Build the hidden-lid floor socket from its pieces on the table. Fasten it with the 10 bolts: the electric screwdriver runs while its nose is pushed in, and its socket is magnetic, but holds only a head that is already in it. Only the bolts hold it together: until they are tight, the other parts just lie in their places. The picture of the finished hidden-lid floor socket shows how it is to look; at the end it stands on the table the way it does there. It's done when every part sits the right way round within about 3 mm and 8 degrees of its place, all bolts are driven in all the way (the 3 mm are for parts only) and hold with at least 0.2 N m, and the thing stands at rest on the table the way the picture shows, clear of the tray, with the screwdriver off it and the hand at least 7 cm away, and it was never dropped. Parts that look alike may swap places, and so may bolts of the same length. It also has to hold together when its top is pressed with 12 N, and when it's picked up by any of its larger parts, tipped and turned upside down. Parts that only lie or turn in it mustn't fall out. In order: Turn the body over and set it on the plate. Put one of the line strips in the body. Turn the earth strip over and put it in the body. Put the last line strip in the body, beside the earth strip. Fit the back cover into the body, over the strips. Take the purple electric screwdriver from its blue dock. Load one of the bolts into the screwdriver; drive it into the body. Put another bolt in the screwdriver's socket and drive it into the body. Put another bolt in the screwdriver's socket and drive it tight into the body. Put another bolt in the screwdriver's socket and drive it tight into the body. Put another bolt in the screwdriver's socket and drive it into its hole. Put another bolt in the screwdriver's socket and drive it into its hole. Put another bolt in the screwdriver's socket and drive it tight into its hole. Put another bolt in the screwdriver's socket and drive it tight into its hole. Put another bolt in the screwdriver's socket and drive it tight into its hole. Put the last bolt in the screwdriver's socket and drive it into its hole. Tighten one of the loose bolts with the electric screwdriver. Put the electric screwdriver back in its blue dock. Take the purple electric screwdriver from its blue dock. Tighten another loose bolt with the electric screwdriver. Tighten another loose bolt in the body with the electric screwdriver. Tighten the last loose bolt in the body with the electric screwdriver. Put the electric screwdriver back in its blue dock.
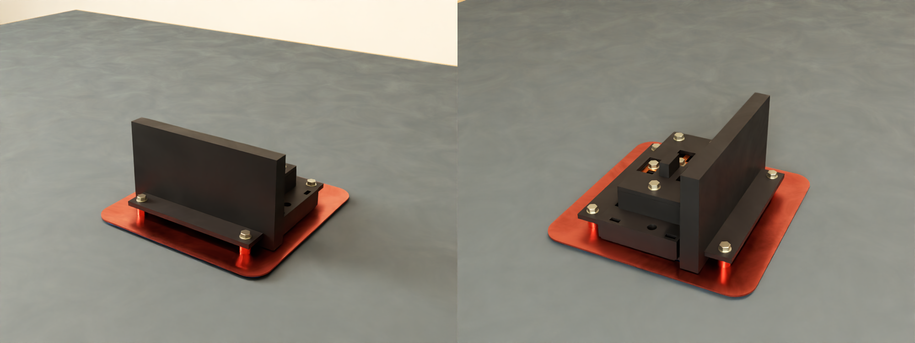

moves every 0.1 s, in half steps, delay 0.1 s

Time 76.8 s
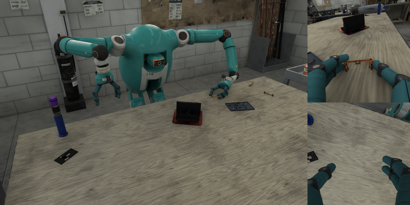C529 R438622486500600500574500567099t500441645i512558647m488558647e379564533 L599663571431533436437516576053t500537646i512472646m488462647e626582647

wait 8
Lt500495499m500508499
Lt500499500m500501500
Lt500501500i500499500m500499500
Lt500503500i500497500m500498500
Lt500504500i500495500m500497500
Lt500506500i500490500m500494500
Lt500508500i500484501m500491500
Lm500494500
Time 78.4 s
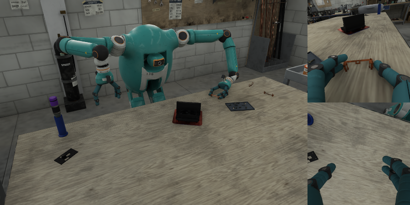C529 R438622486500600500574500567099t500441645i512558647m488558647e379564533 L599663571431533436437516576065t500543646i512465646m488457647e626582647

Lm500498500
Li500496500
L500498500
L502492501
L502484501
